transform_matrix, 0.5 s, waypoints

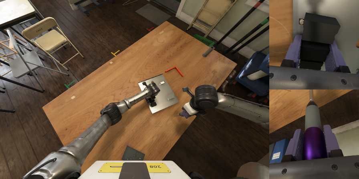R 275 -302 283, -27 -10 -96, 38 -93 -1, 36. L 449 -133 29, 0 0 -100, 38 -93 0, 44. Base. Head 0 69. Camera 216 0 797, 36 0 -93, 0 -100 0
right matrix: 0.887 0.377 -0.266 0.275 0.364 -0.926 -0.097 -0.302 -0.283 -0.011 -0.959 0.283; gripper: 0.036
left matrix: 0.926 0.378 0.005 0.449 0.378 -0.926 0.000 -0.133 0.004 0.002 -1.000 0.029; gripper: 0.044
base: 0.000 0.000 0.000
head: 0.002 1.200

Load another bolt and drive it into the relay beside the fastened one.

right matrix: 0.887 0.378 -0.266 0.275 0.364 -0.926 -0.102 -0.302 -0.285 -0.006 -0.959 0.284; gripper: 0.001
left matrix: 0.926 0.378 0.005 0.450 0.378 -0.926 0.000 -0.133 0.004 0.002 -1.000 0.025; gripper: 0.034
